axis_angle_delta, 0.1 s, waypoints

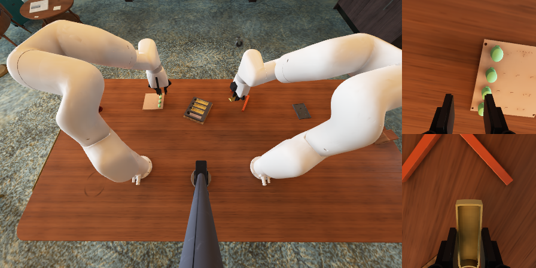R 455 -206 121, 9 0 -100, -93 -35 -9, 22. L 498 239 113, -7 0 -100, -19 98 1, 31. Camera -100 0 786, 42 0 -91, 0 -100 0

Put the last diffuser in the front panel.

right position: -2.4 9.7 0.2; rotation: 0.12 -0.12 -0.99 19.7; gripper: 1.4
left position: 1.0 3.5 -4.6; rotation: -0.07 0.06 -1.00 7.2
